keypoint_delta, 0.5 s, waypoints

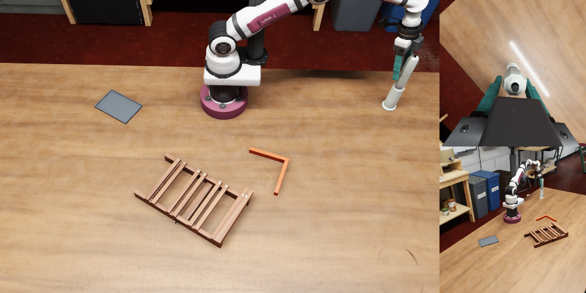R 557 924 884, 15 98 -15, -71 0 -70, 48. Camera 1084, -2 84 55, 100 3 0

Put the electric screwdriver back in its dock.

R480449522499500499499500500
